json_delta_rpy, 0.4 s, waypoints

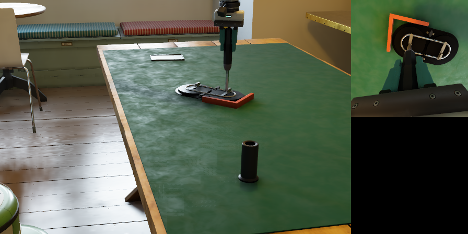R 849 115 182, 0 0 -100, -93 36 0, 28. Base. Camera 331 -1610 578, 18 92 -34, 98 -19 0

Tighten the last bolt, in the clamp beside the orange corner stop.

{"arm": {"position": {"x": -0.8, "y": -0.1, "z": -1.4}, "rotation": {"roll": -0.5, "pitch": 0.3, "yaw": 0.0}, "grip": 0.00}, "base": {"forward": 0.1, "left": 0.0, "turn_left": 0.0}}
